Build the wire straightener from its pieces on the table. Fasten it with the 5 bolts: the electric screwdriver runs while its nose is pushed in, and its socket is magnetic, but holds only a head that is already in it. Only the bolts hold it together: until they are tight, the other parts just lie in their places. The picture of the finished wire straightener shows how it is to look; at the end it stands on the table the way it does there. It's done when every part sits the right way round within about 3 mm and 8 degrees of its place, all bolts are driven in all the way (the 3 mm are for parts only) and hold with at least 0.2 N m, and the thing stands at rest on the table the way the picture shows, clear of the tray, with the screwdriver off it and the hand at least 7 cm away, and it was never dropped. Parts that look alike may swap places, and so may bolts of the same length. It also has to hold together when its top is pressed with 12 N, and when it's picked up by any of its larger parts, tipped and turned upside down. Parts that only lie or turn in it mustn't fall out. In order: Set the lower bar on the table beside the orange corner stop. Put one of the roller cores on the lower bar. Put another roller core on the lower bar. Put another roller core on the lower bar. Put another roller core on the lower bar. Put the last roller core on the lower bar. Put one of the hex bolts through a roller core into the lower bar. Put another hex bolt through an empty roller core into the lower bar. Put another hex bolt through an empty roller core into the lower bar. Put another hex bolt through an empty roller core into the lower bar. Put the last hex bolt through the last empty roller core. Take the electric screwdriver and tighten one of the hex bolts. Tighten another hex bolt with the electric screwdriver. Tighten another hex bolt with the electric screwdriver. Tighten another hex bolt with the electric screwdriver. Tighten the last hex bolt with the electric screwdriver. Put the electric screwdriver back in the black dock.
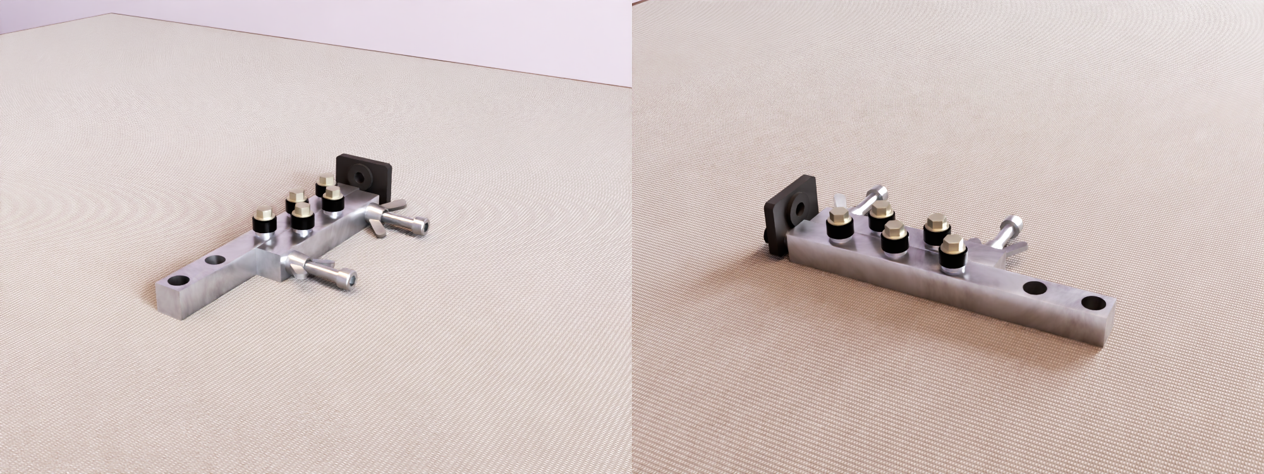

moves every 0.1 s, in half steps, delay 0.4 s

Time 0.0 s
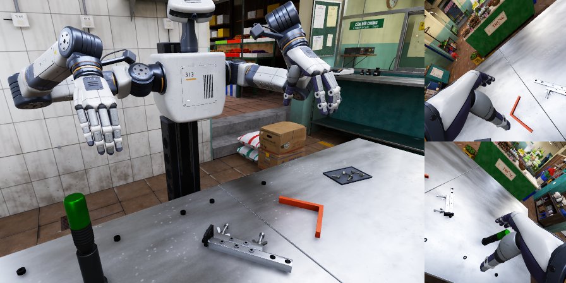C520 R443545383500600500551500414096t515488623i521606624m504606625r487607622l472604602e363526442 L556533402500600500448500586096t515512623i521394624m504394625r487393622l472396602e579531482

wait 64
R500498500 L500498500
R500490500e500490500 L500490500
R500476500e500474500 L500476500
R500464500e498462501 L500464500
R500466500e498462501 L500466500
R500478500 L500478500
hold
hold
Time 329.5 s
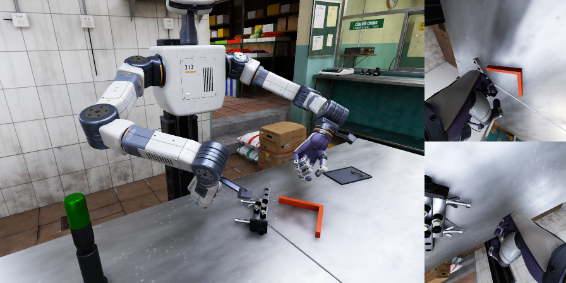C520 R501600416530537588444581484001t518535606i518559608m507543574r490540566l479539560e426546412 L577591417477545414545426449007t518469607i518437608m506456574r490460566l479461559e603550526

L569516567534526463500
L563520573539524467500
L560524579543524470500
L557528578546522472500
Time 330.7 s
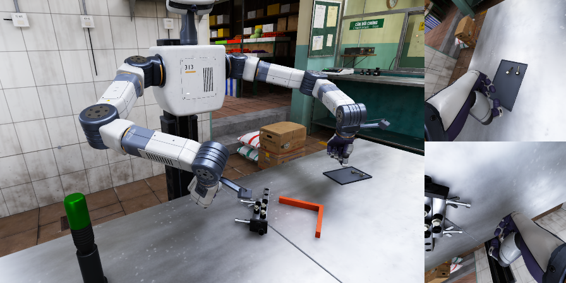C520 R501599416530537588444581484001t518535606i518559608m507543574r490540566l479539560e426546412 L621606465496599489471488405007t518469607i518437608m506456574r490460566l479461559e607536524

L509504509
hold
hold
hold
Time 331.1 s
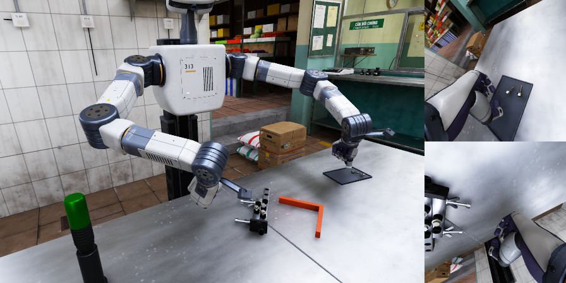C520 R501600416529537588444581484001t518535606i518559608m507543574r490540566l479539560e427546412 L629610473500600500471500404007t518469607i518437608m506456574r490460566l479461559e607536525

hold
hold
hold
hold
hold
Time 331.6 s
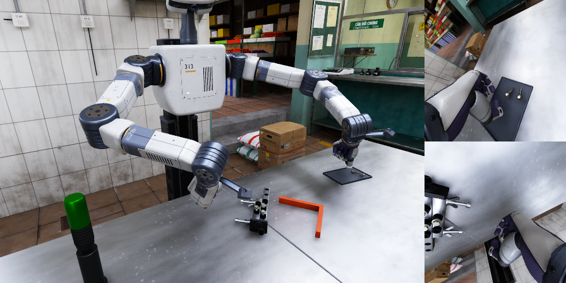C520 R501600416529537588444581484001t518535606i518559608m507543574r490540566l479539560e427546412 L629610473500600500471500404007t518469607i518437608m506456574r490460566l479461559e607536525

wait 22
L504502498
L524504494
L540508489502502499500
L536518491
L523528492
L510528497
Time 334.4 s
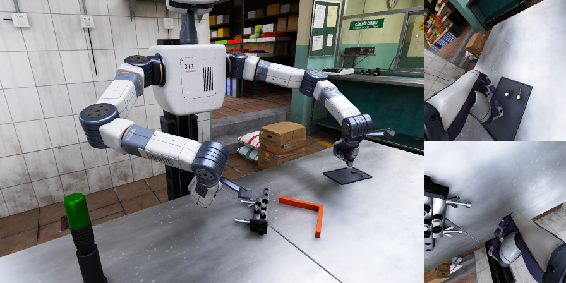C520 R501600416529537588444581484001t518535606i518559608m507543574r490540566l479539560e427546412 L631611473500600500471500404007t518469607i518437608m506456574r490460566l479461559e606536524

L502524499
hold
L500504500
hold
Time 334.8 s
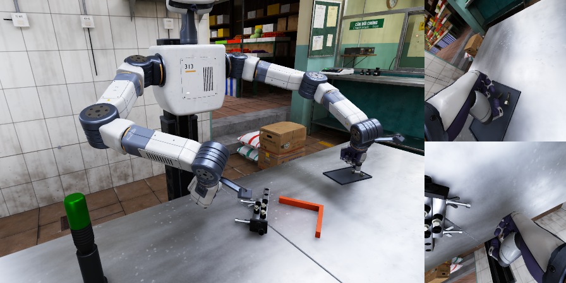C520 R501600416529538588444581484001t518535606i518559608m507543574r490540566l479539560e427546412 L636616471500600501470501405007t518469607i518437608m506456574r490460566l479461559e604539519

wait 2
L500502500
L501504502
hold
L501504502
L500506500
